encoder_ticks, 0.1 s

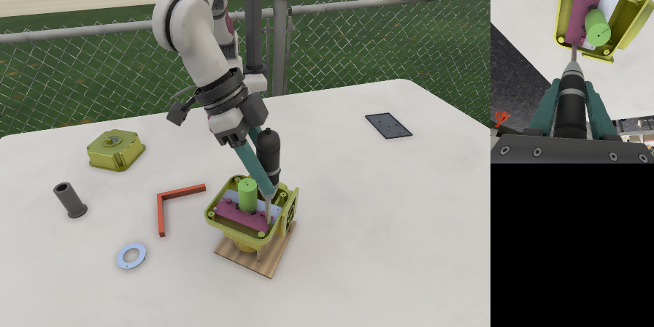R joints 13 48 47 -3 94 -105, 562 -26 257, 21 39 -90, -87 50 1, 36. Camera 866 -125 561, -74 15 -65, 22 97 -4
2197,2591,2586,2014,3113,853,36

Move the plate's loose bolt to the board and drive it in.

2196,2594,2587,2014,3112,853,0
